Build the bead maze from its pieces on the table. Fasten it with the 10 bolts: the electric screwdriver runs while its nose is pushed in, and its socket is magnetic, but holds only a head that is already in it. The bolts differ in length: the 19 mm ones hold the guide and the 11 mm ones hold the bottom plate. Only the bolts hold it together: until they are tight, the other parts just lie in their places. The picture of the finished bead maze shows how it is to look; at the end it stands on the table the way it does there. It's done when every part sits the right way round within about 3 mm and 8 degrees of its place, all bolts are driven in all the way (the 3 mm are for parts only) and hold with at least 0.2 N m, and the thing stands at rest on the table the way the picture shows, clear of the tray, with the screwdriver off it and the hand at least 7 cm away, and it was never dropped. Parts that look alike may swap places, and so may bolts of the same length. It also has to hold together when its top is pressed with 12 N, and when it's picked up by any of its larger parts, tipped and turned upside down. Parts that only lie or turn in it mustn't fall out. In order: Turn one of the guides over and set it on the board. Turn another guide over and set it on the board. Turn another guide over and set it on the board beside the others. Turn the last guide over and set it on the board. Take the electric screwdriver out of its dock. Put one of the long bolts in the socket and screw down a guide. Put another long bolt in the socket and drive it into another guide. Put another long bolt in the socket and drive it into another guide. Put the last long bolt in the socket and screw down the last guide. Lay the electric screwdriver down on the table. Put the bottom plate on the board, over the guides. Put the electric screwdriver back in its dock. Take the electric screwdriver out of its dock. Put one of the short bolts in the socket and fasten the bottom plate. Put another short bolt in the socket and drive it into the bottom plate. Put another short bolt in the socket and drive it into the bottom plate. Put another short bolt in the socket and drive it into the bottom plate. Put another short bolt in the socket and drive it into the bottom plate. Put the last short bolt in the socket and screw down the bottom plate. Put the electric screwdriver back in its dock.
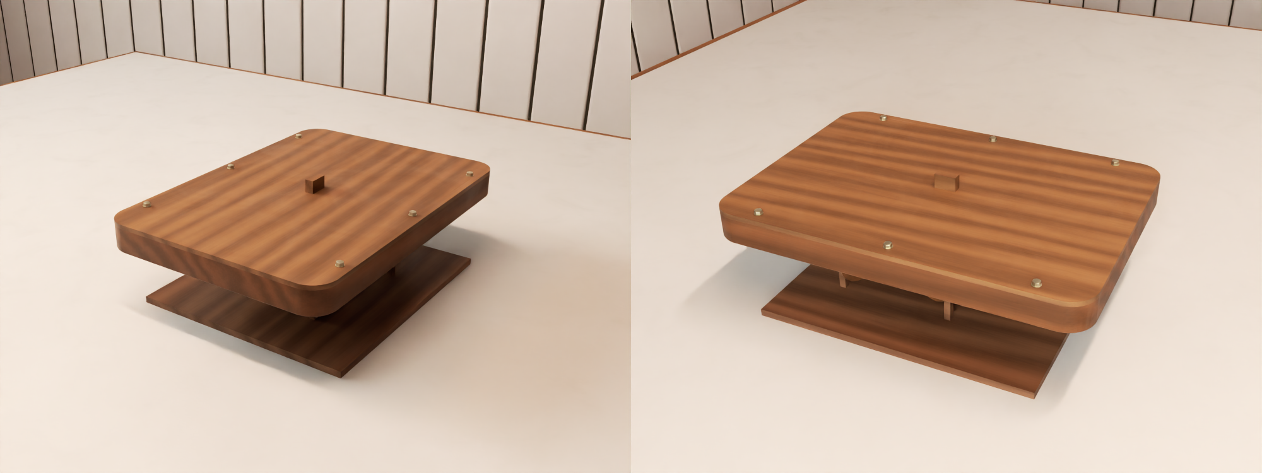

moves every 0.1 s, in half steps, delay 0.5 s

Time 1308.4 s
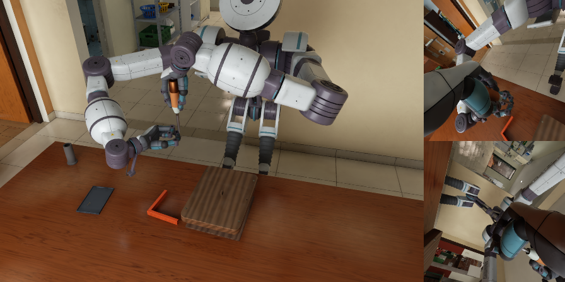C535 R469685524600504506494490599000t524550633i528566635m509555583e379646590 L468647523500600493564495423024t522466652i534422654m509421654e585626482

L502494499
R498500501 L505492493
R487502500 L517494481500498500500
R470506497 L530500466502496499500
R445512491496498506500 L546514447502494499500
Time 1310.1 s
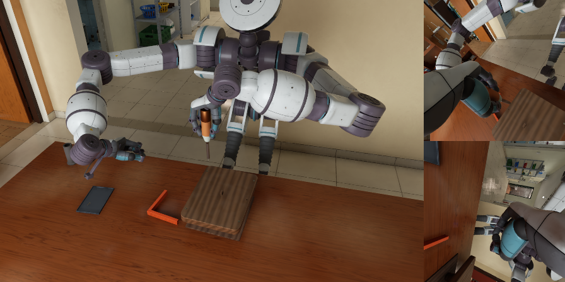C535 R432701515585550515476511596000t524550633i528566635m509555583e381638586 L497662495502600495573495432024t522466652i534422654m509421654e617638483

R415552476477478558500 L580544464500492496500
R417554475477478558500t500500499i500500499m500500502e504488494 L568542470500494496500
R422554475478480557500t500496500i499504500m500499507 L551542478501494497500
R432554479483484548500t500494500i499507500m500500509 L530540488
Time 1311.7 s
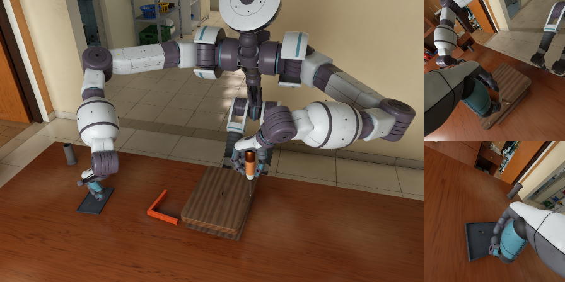C535 R384738501501600500433501574000t524544633i527573635m508554593e384632579 L532687475507600497580493441024t522466652i534422654m509421654e649651496

hold
hold
hold
hold
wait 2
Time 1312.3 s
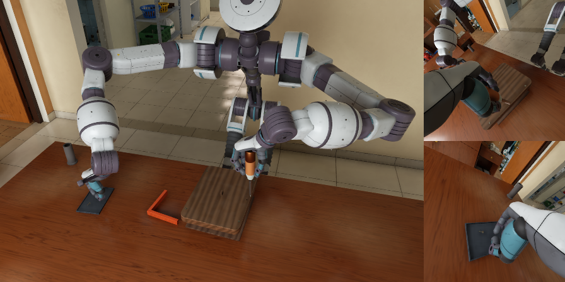C535 R384738501501600500433501574000t524544633i527573635m508554593e384632579 L532687475507600497580493441024t521466652i534422654m509421654e649651496

hold
hold
hold
Lt502476493
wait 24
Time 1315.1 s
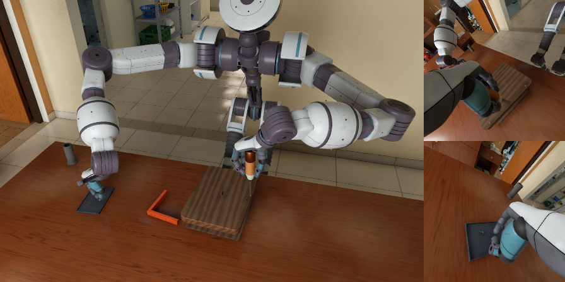C535 R384738501501600500433501574000t524544633i527573635m508554593e384632579 L532687475507600497580493441024t521466652i534422654m509421654e649651496

hold
hold
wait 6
L499498503498500501500
L497498504496500502500
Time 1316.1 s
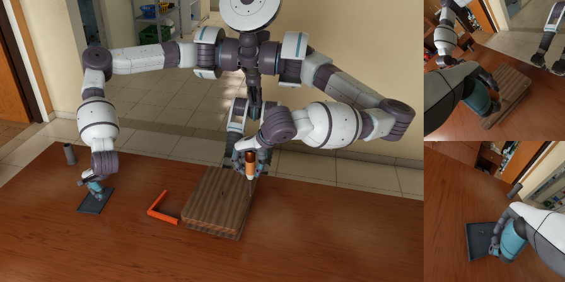C535 R384738501501600500433501574000t524544633i527573635m508554593e384632579 L532687475507600497580493441024t521466652i534422654m509421654e649651496

L496498506494500505500
L495498507493500508500
L496500506493500508500
L497500504494500505500
L499500503
hold
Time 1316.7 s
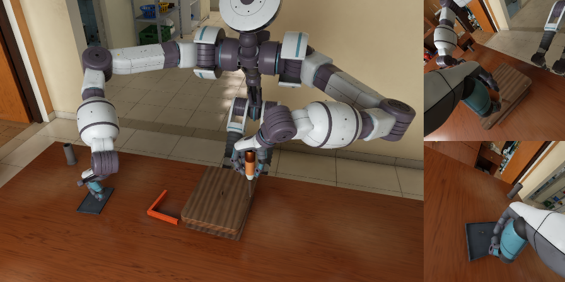C535 R384738501501600500433501574000t524544633i527573635m508554593e384632579 L532687476506600496580492441024t521466652i534422654m509421654e650651496

hold
hold
hold
hold
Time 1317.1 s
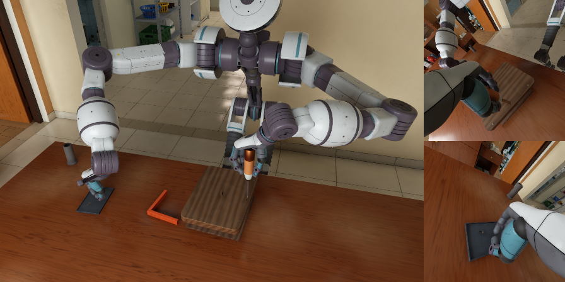C535 R384738501501600500433501574000t524544633i527573635m508554593e384632579 L531688476502600491581493441024t521466652i534422654m509421654e652652497

hold
hold
hold
hold
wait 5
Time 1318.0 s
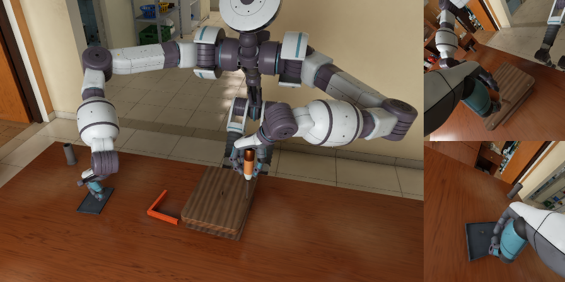C535 R384738501501600500433501574000t524544633i527573635m508554593e384632579 L531688477501600490581493442024t521466652i534422654m509421654e652652497

hold
hold
hold
hold
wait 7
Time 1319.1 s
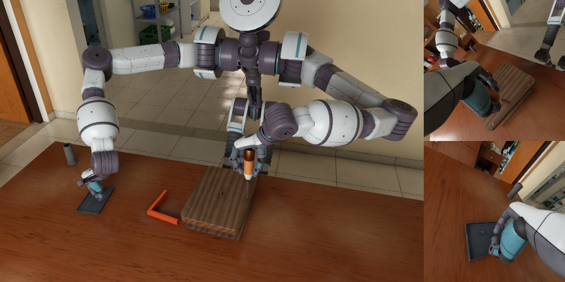C535 R384738501501600500433501574000t524544633i527573635m508554593e384632579 L531688477501600490581493442024t521466652i534422654m509421654e652652497

hold
hold
hold
hold
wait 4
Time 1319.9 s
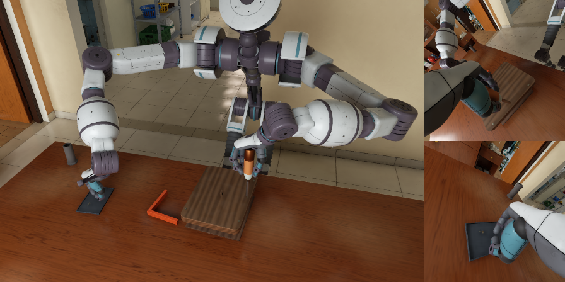C535 R384738501501600500433501574000t524544633i527573635m508554593e384632579 L531688477501600490581493442024t521466652i534422654m509421654e652652497

hold
hold
hold
hold
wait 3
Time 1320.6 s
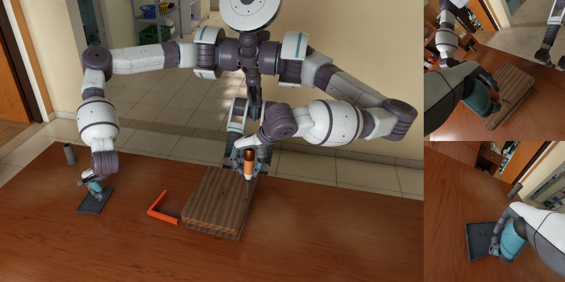C535 R384738501501600500433501574000t524544633i527573635m508554593e384632579 L531688477501600490581493442024t521466652i534422654m509421654e652652497

hold
hold
hold
hold
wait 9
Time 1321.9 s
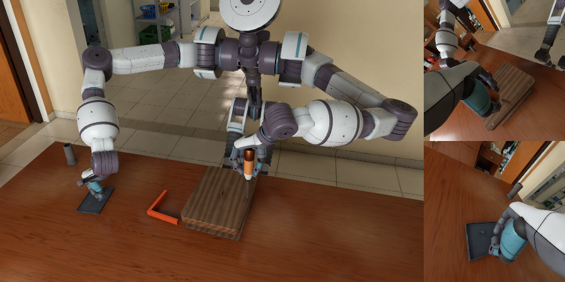C535 R384738501501600500433501574000t524544633i527573635m508554593e384632579 L531688477501600490581493442024t521466652i534422654m509421654e652652497

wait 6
L499498498
L498500496
L498502496
L499502498
L500502500
L499502503
L501502502
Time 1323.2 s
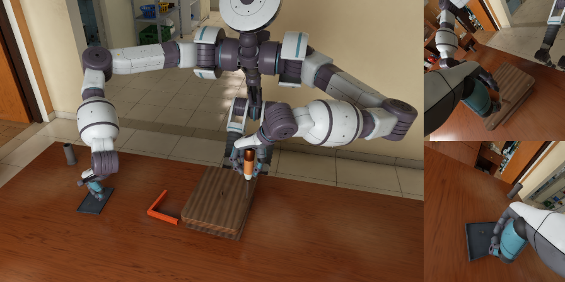C535 R384738501501600500433501574000t524544633i527573635m508554593e384632579 L531688476501600490581493442024t521466652i534422654m509421654e652652497

L500502500
L500502500
L500504500
hold
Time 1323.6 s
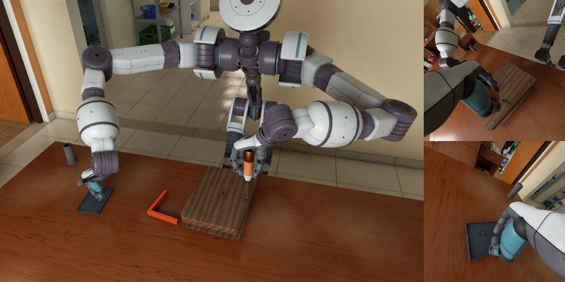C535 R384738501501600500433501574000t524544633i527573635m508554593e384632579 L530688476501600490581493442024t521466652i534422654m509421654e652652497

L500498500
hold
L500498500
hold
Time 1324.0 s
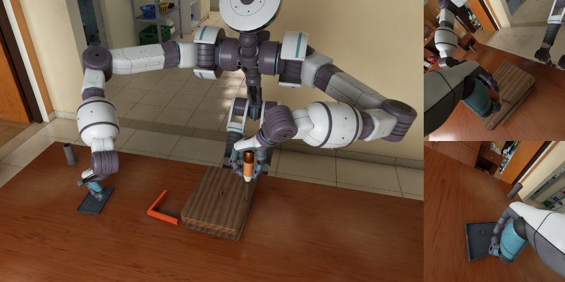C535 R384738501501600500433501574000t524544633i527573635m508554593e384632579 L530689476501600490581493442024t521466652i534422654m509421654e652653497

hold
hold
hold
hold
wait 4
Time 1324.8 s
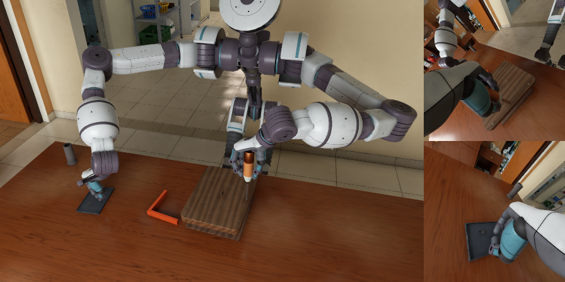C535 R384738501501600500433501574000t524544633i527573635m508554593e384632579 L530690476501600490581493442024t521466652i534422654m509421654e652653497

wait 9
L502500499
hold
L502500499
L501500497
hold
L501500497
L501500497
L499498498
Lt501476493
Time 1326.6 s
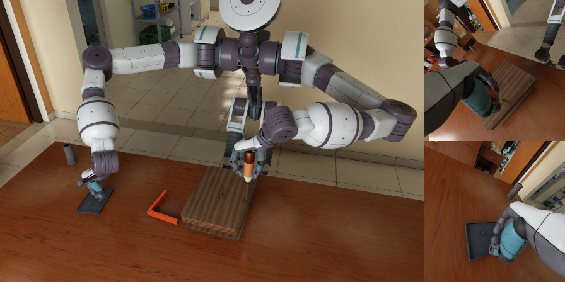C535 R384738501501600500433501574000t524544633i527573635m508554593e384632579 L531690476501600490581493442024t521466652i534422654m509421654e652653498

L498498501
L499500503
hold
L500500504
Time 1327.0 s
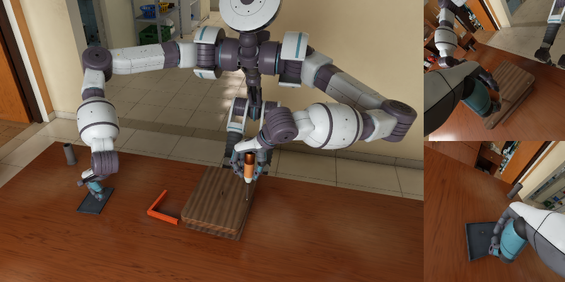C535 R384738501501600500433501574000t524544633i527573635m508554593e384632579 L531690475501600490581493442024t522466652i534422654m509421654e652653498

L500500504
L500502504
L502500504
L501500502
L502500499
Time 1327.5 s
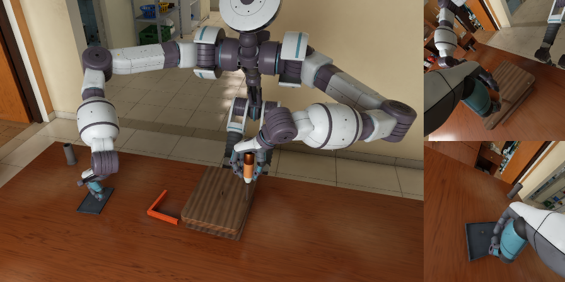C535 R384738501501600500433501574000t524544633i527573635m508554593e384632579 L530690475501600490581493442024t521466653i534422654m509421654e652653497

hold
L501500497
L499500498t502476493
hold
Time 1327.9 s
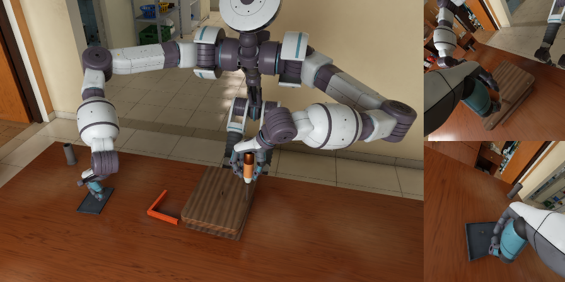C535 R384738501501600500433501574000t524544633i527573635m508554593e384632579 L530691476502600490581493442024t521466652i534422654m509421654e652653498

hold
L500502500
hold
hold
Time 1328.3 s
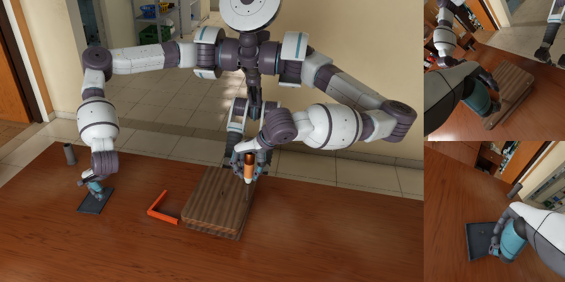C535 R384738501501600500433501574000t524544633i527573635m508554593e384632579 L531691476501600490581493442024t521466652i534422654m509421654e652654498

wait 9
L500502500
L499504503498500501500
L500506504
L500506504496500502500
L502506504
L501506502
L500508500
hold
